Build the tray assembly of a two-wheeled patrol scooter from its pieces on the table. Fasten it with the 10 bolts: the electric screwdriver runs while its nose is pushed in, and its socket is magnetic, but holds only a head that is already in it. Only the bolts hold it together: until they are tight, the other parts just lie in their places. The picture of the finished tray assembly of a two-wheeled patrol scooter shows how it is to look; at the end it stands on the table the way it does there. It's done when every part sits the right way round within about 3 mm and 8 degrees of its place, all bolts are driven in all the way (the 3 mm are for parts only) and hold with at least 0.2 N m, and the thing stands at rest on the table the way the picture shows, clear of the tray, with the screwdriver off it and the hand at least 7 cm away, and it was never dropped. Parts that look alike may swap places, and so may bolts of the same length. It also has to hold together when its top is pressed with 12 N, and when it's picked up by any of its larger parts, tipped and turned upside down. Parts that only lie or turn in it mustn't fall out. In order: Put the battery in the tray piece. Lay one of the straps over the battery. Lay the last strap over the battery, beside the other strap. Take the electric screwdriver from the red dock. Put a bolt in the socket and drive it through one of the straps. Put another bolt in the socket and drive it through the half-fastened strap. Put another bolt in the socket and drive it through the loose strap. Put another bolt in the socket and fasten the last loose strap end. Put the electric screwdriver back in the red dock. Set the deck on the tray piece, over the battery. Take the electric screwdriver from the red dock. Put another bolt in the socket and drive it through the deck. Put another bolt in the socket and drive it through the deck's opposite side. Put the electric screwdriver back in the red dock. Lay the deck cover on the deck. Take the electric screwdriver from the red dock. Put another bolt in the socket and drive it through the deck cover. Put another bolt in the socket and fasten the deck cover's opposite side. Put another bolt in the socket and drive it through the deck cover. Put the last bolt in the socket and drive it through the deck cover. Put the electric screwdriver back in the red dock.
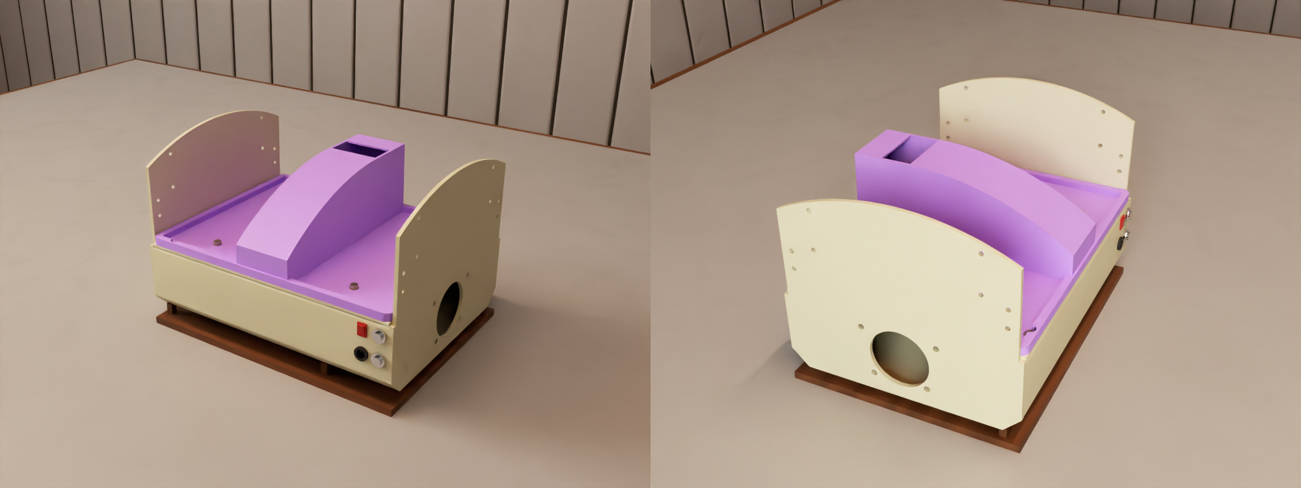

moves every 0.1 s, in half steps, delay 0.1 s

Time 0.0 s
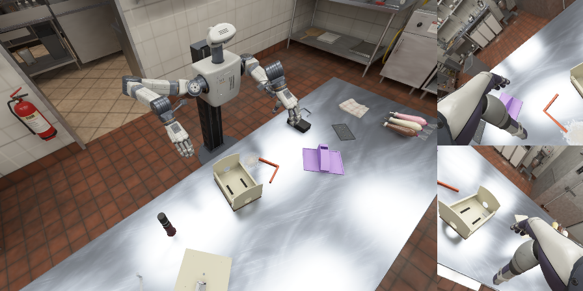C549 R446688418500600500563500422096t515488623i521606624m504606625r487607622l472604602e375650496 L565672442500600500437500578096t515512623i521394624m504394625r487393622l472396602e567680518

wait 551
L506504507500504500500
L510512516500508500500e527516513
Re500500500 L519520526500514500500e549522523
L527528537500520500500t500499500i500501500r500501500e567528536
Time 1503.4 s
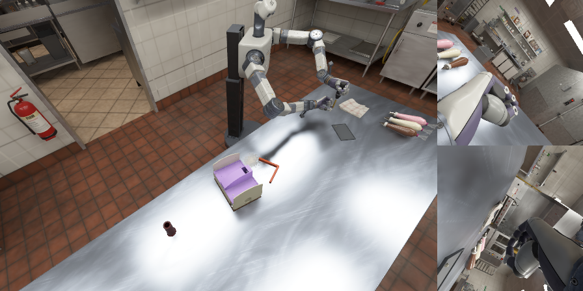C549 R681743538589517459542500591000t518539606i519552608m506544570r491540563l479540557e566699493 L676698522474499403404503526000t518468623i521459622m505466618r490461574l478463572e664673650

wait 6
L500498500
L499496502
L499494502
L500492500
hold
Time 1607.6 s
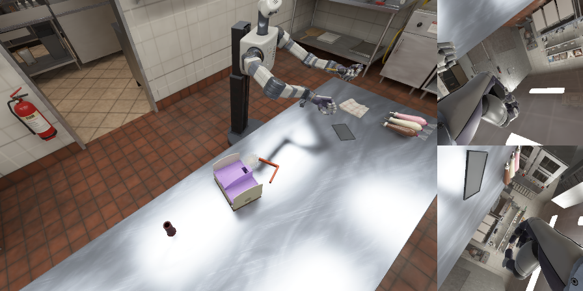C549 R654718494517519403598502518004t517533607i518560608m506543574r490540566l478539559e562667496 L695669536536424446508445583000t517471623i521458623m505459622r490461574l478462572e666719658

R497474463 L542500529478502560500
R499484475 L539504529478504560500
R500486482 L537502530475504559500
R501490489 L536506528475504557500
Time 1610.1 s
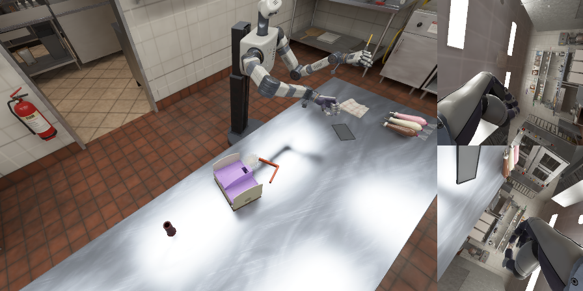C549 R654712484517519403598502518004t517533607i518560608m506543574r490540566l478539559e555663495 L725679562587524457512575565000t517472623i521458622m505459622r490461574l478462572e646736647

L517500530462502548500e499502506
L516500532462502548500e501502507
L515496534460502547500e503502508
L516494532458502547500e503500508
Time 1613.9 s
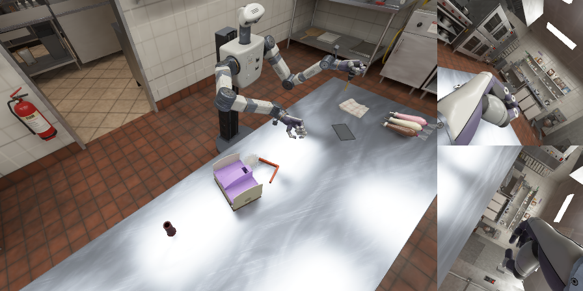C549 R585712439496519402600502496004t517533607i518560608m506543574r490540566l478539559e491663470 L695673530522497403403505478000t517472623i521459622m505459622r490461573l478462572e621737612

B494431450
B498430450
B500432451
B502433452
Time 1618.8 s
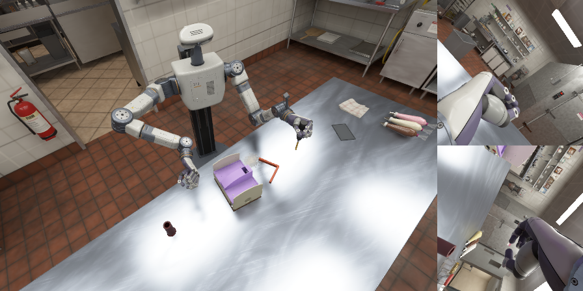C549 R445712375456519412589502455004t517533607i518560608m506543574r490540566l478539559e372663442 L583672413480498402402505520000t517472623i521459622m505459622r490461573l478462572e549737518

R502502501504500497500 L487500500502506501500
R505504503507498494500 L471498500501512498500
R511508505509496491500 L453498500501520498500
R513510506513496486500 L437498502502528501500
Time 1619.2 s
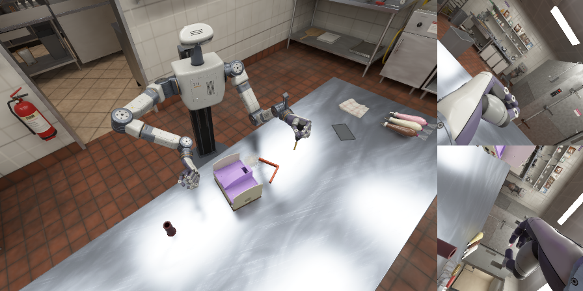C549 R446712375457522413590501456004t517533607i518560608m506543574r490540566l478539559e372663442 L579673412475498403403505525000t517472623i521459622m505459622r490461573l478462572e549737519

R515514505517494483500 L420500502502536501500
R519516507520494481500 L407502505501540498500e531496528
R519520507523494480500 L398502505501542498500
R521520508521492479500 L399502503503544499500
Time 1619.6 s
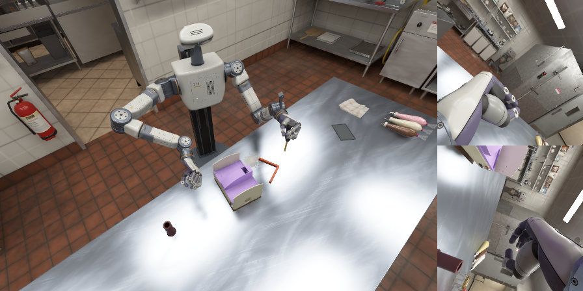C549 R450716376463537415591496459004t517533607i518560608m506543574r490540566l478539559e371664442 L562673413452498412412505547000t517472623i521459622m505459622r490461573l478462572e554737523

R522522506521492479500 L398500501502544501500
R520520505521492479500 L401498500500544500500e532480502
R518520504523494480500 L401498500501544498500
R519520507523494480500e496500503 L400498502501546498500
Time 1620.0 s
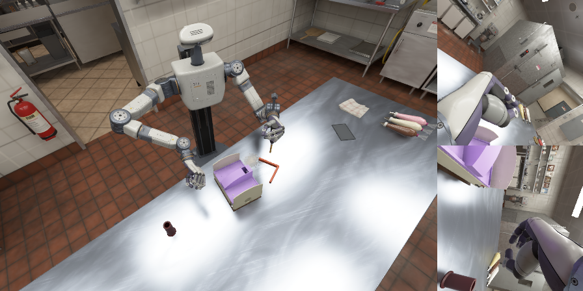C549 R455722378477557422592487463004t517533607i518560608m506543574r490540566l478539559e369666443 L536673414425497434434504575000t517472623i521459622m505459622r490461573l478462572e560733524

R522520506521492479500 L400496502501546498500e513476477
R518520504520492481500 L402498501501544498500
R517520506520494481500 L396496500500544500500
R514522507519494483500 L393502498501544498500
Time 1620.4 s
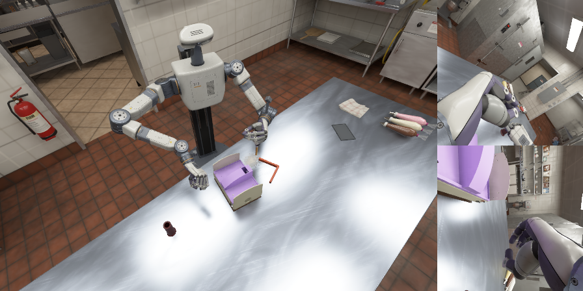C549 R460726379488570430591480465004t517533607i518560608m506543574r490540566l478539559e369666443 L517673415409497458458505591000t517472623i521459622m505459622r490461573l478462572e561730520

R514516504516494485500 L394502494501544498500
R510512502512496488500 L399508494501542498500
R508508502508498493500 L404516497501542498500
R505504503504498495500 L414532499501544498500e472484460
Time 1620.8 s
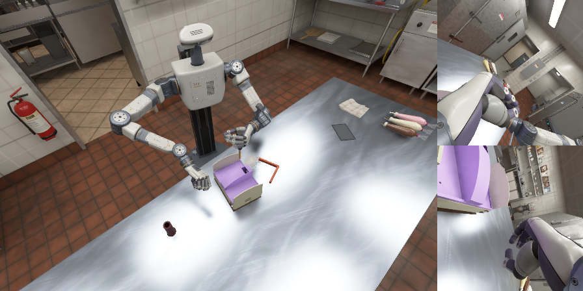C549 R463730380499579439590474465004t517533607i518560608m506543574r490540566l478539559e368668443 L494674416401497489489504599000t517472623i521459622m505459622r490461573l478462572e554727510

L427548501500542500500e487478467
L441560499500538500500
L453564500499532497500
L464562501499524497500
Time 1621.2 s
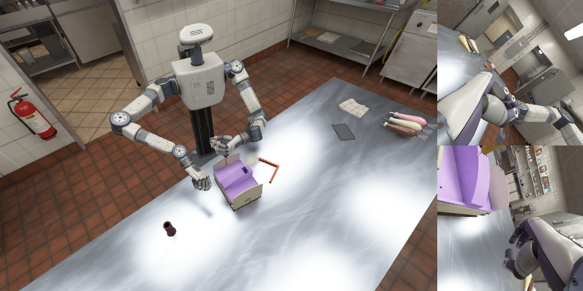C549 R464731380501580440590473465004t517533607i518560608m506543574r490540566l478539559e368668443 L477684417402496521520504598000t517472623i521459622m505459622r490461573l478462572e548725503

L473558501501516498500e476504491
L485550499501510498500
L492536498
L497524496
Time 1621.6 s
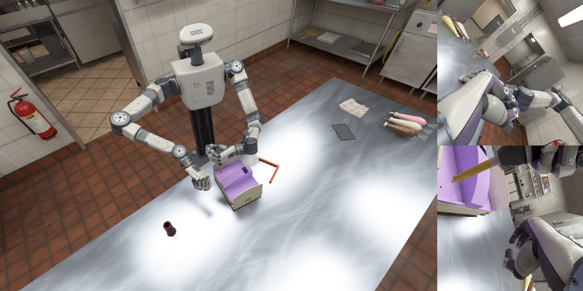C549 R464731380501580440590473465004t517533607i518560608m506543574r490540566l478539559e368668443 L471697417406496534534504594000t517472623i521459622m505459622r490461573l478462572e541727501

L499516497499500497500
L500508500
L500502500499500497500
hold
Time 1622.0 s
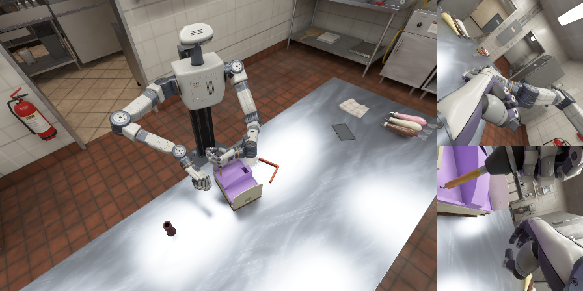C549 R464731380501580440590473465004t517533607i518560608m506543574r490540566l478539559e368668443 L471701417406497534534504594000t517472623i521459622m505459622r490461573l478462572e540727501

hold
hold
L500498500498500499500
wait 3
L499498502
hold
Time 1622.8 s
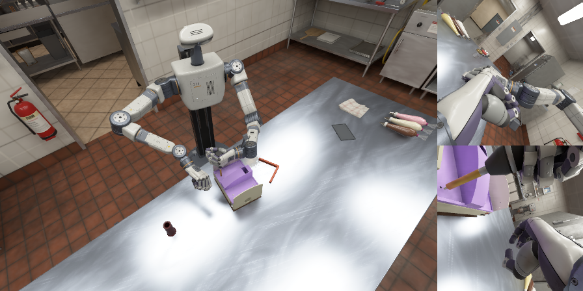C549 R464731380501580440590473465004t517533607i518560608m506543574r490540566l478539559e368668443 L471701417406497534534505594000t517472623i521459622m505459622r490461573l478462572e539727501

hold
hold
hold
hold
hold
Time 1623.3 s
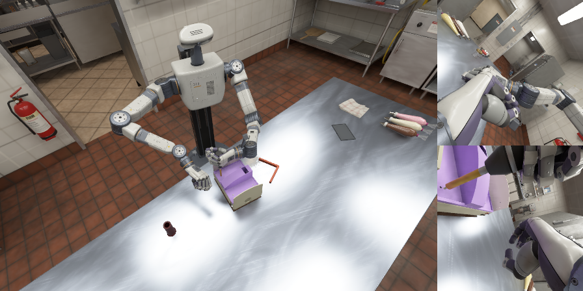C549 R464731380501580440590473465004t517533607i518560608m506543574r490540566l478539559e368668443 L471701417406497534534505594000t517472623i521459622m505459622r490461573l478462572e539727501

hold
hold
hold
hold
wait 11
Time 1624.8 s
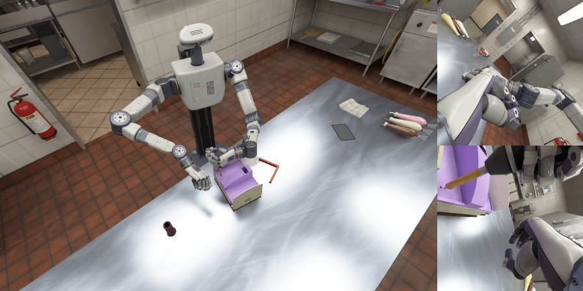C549 R464731380501580440590473465004t517533607i518560608m506543574r490540566l478539559e368668443 L471701417406497534534505594000t517472623i521459622m505459622r490461573l478462572e539727501

hold
hold
hold
hold
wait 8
